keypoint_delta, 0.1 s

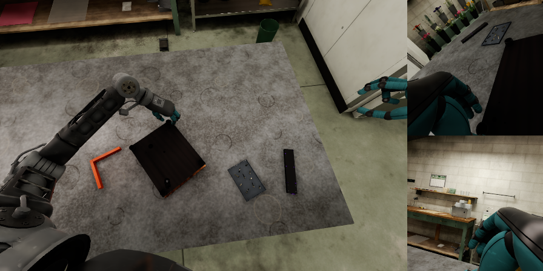R 426 388 250, -58 71 40, -10 -56 83, 33, tips 15 23 124, 24 70 125, 6 71 125, -10 40 66. L -153 654 325, 0 100 0, -99 0 14, 32, tips 15 -23 124, 24 -70 125, 7 -70 125, -10 -40 66. Base. Camera 738, 0 93 36, 100 0 0

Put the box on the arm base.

R499502500502504492498500499t500499500i500501500m500500500r500500500 L500495500t500500500m500499500r500500499 B500500500
